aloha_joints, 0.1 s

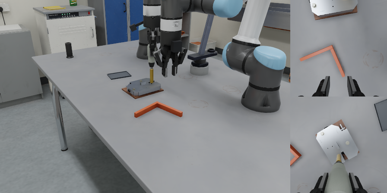R joints 43 8 105 114 90 74, 348 38 193, 2 1 -100, -50 -86 -2, 37. L joints 7 -12 127 115 90 -93, 408 241 172, 0 0 -100, -98 17 0, 31. Camera 982 944 498, -50 -75 -44, -83 55 -1
[0.125, -0.206, 2.219, 2.015, 1.572, -1.621, 0.37, 0.757, 0.139, 1.833, 1.988, 1.568, 1.284, 0.43]

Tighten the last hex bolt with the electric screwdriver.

[0.125, -0.206, 2.219, 2.015, 1.573, -1.621, 0.38, 0.755, 0.142, 1.840, 1.998, 1.562, 1.281, 0.32]
